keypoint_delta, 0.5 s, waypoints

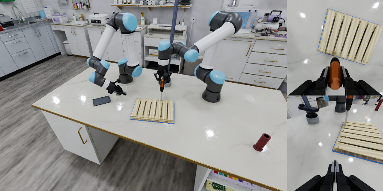R -184 722 997, 77 63 10, 13 0 -99, 2. L 127 596 964, 0 100 -1, -99 0 -12, 29. Camera 805, -2 60 80, 100 3 0

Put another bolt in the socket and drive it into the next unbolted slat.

R500500500501500495499500504 L501494500517500502480500497
